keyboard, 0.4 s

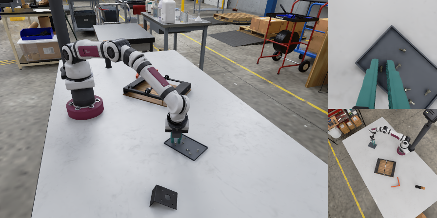R 54 554 676, 2 91 41, 100 0 -5, 13. Camera 575, 1 52 86, 100 -1 0

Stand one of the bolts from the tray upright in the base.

> d4 r10 s4 k3 q9 l3 z5
